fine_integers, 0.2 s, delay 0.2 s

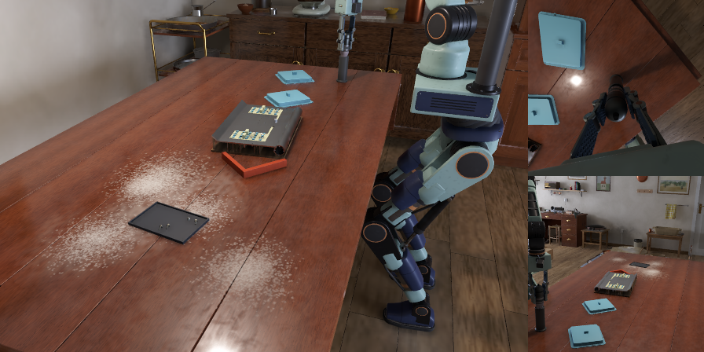R 395 -389 153, 1 0 -100, -53 -85 -1, 36. Base. Camera 101 1425 554, 29 -82 -49, -94 -34 0
39540,-38942,15331,-30125,8703,-66,3598,0,0,0

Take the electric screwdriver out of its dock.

39484,-39071,15885,-30138,8708,-56,15,-2,-5,-2
